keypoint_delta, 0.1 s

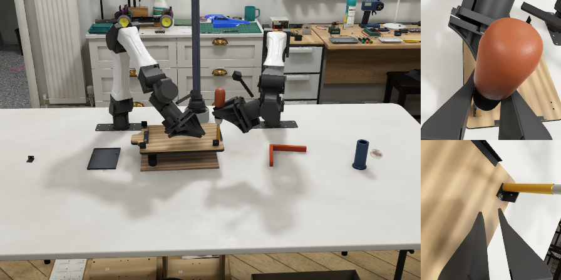R -29 718 1503, 65 71 -26, 59 -69 -41, 17. L 22 626 1481, -89 44 11, 12 -2 99, 29. Camera 835, 0 44 90, 100 0 0

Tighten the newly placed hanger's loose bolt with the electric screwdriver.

R500500500500500500500500499 L500500500499500490501500510
